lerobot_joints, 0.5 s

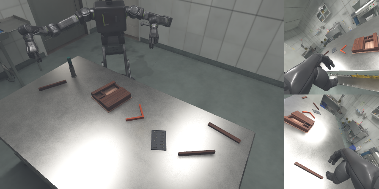R joints 67 59 -22 55 73 -87 -36, 532 -571 267, 1 0 -100, 94 33 1, 28, tips 15 25 124, 23 68 125, 6 68 125, -10 40 66, -21 39 60. L joints 44 71 -27 122 58 -62 32, 486 302 277, 31 -7 -95, -93 20 -32, 35, tips 15 -22 124, 24 -72 125, 6 -72 125, -10 -40 66, -21 -39 60. Torso joints 279. Base. Camera 1882 -8 1059, -72 12 -68, 16 99 1
{"right_j1.pos": 67.3, "right_j2.pos": 59.0, "right_j3.pos": -21.7, "right_j4.pos": 55.3, "right_j5.pos": 72.7, "right_j6.pos": -87.3, "right_j7.pos": -36.0, "right_grip.pos": 29, "right_thumb_x.pos": 14.7, "right_thumb_y.pos": 25.2, "right_thumb_z.pos": 124.2, "right_index_x.pos": 23.3, "right_index_y.pos": 68.1, "right_index_z.pos": 125.5, "right_middle_x.pos": 6.1, "right_middle_y.pos": 68.2, "right_middle_z.pos": 124.9, "right_ring_x.pos": -9.8, "right_ring_y.pos": 40.1, "right_ring_z.pos": 65.9, "right_little_x.pos": -21.2, "right_little_y.pos": 39.2, "right_little_z.pos": 59.6, "left_j1.pos": 43.6, "left_j2.pos": 71.3, "left_j3.pos": -26.7, "left_j4.pos": 122.5, "left_j5.pos": 58.3, "left_j6.pos": -62.2, "left_j7.pos": 32.5, "left_grip.pos": 36, "left_thumb_x.pos": 15.1, "left_thumb_y.pos": -21.8, "left_thumb_z.pos": 124.1, "left_index_x.pos": 24.1, "left_index_y.pos": -71.8, "left_index_z.pos": 125.1, "left_middle_x.pos": 6.2, "left_middle_y.pos": -71.8, "left_middle_z.pos": 125.2, "left_ring_x.pos": -9.6, "left_ring_y.pos": -39.9, "left_ring_z.pos": 65.9, "left_little_x.pos": -21.4, "left_little_y.pos": -39.2, "left_little_z.pos": 59.6, "t1.pos": 278.7, "forward.pos": 0.0, "left.pos": 0.0, "turn_left.pos": 0.0}

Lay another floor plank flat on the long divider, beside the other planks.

{"right_j1.pos": 67.2, "right_j2.pos": 59.1, "right_j3.pos": -21.6, "right_j4.pos": 55.4, "right_j5.pos": 72.9, "right_j6.pos": -87.3, "right_j7.pos": -36.0, "right_grip.pos": 29, "right_thumb_x.pos": 14.8, "right_thumb_y.pos": 25.7, "right_thumb_z.pos": 124.4, "right_index_x.pos": 23.3, "right_index_y.pos": 68.3, "right_index_z.pos": 125.5, "right_middle_x.pos": 6.1, "right_middle_y.pos": 68.4, "right_middle_z.pos": 125.0, "right_ring_x.pos": -9.8, "right_ring_y.pos": 40.1, "right_ring_z.pos": 65.6, "right_little_x.pos": -21.2, "right_little_y.pos": 39.3, "right_little_z.pos": 59.4, "left_j1.pos": 43.6, "left_j2.pos": 71.3, "left_j3.pos": -26.7, "left_j4.pos": 122.6, "left_j5.pos": 58.2, "left_j6.pos": -62.4, "left_j7.pos": 32.6, "left_grip.pos": 36, "left_thumb_x.pos": 15.4, "left_thumb_y.pos": -21.2, "left_thumb_z.pos": 124.1, "left_index_x.pos": 24.1, "left_index_y.pos": -71.9, "left_index_z.pos": 125.0, "left_middle_x.pos": 6.2, "left_middle_y.pos": -72.3, "left_middle_z.pos": 125.1, "left_ring_x.pos": -9.7, "left_ring_y.pos": -39.9, "left_ring_z.pos": 65.7, "left_little_x.pos": -21.0, "left_little_y.pos": -39.3, "left_little_z.pos": 58.9, "t1.pos": 278.7, "forward.pos": -6.7, "left.pos": -10.9, "turn_left.pos": 1.8}
